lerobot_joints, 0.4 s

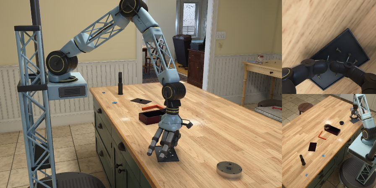R joints 32 52 -23 101 26 33 78, 490 -510 784, -6 -4 -100, -84 -54 7, 2, tips 0 -15 157, 30 119 162, 0 11 159, -30 122 159. Torso joints 506. Camera -14 -1526 1362, 32 91 -26, 94 -33 0
{"j1.pos": 31.5, "j2.pos": 51.6, "j3.pos": -22.6, "j4.pos": 101.4, "j5.pos": 26.1, "j6.pos": 32.7, "j7.pos": 78.4, "grip.pos": 2, "thumb_x.pos": 0.0, "thumb_y.pos": -14.7, "thumb_z.pos": 157.2, "index_x.pos": 30.3, "index_y.pos": 119.0, "index_z.pos": 161.9, "middle_x.pos": 0.0, "middle_y.pos": 11.0, "middle_z.pos": 159.1, "ring_x.pos": -30.3, "ring_y.pos": 122.3, "ring_z.pos": 158.6, "t1.pos": 505.6}

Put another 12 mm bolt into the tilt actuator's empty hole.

{"j1.pos": 28.9, "j2.pos": 52.9, "j3.pos": -25.8, "j4.pos": 100.9, "j5.pos": 28.7, "j6.pos": 34.3, "j7.pos": 87.0, "grip.pos": 3, "thumb_x.pos": 0.0, "thumb_y.pos": -15.5, "thumb_z.pos": 157.9, "index_x.pos": 30.3, "index_y.pos": 125.7, "index_z.pos": 155.9, "middle_x.pos": 0.0, "middle_y.pos": 12.8, "middle_z.pos": 159.8, "ring_x.pos": -30.3, "ring_y.pos": 124.5, "ring_z.pos": 156.3, "t1.pos": 505.6}
